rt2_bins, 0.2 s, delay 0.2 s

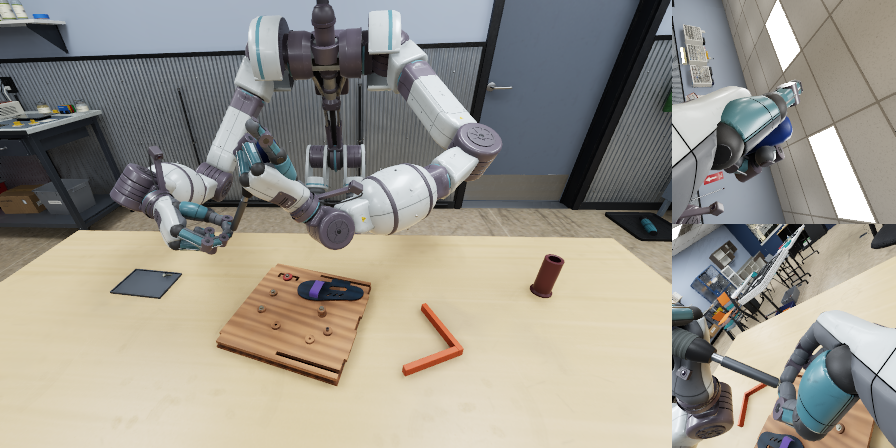R 747 -132 224, -17 93 -33, 98 14 -11, 0, tips 25 49 133, 28 66 135, 9 55 78. L 710 -84 426, -46 -51 72, -87 42 -26, 0, tips 86 -117 98, 31 -42 88, 7 -42 72. Base. Camera 1233 127 550, -85 -9 -52, -8 100 -3

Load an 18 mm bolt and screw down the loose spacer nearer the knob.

0 128 128 128 128 128 128 255 128 125 129 127 132 130 128 128 128 128 128 128 128 128 128 255 128 128 128 128 128 128 128 128 128 128 128 128
